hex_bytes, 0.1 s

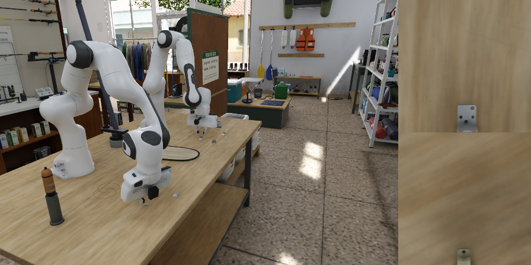R -215 571 914, -17 96 20, 76 0 65, 25. L 2 555 1672, -10 97 -24, -93 -1 38, 34. Camera 605, -1 32 95, 100 2 0

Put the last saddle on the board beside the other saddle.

7F67F682B800800800AF0800800800800800800936
